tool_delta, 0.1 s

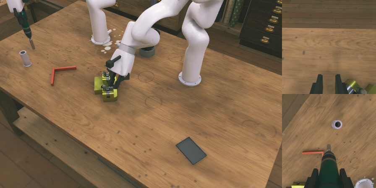R -578 623 1114, -1 100 1, -12 -1 99, 35. L -117 785 826, -37 77 -53, -82 -1 57, 21. Camera 947, 0 72 69, 100 -1 0

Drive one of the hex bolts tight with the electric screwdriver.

R451476502500499500466 L502446496500484500500
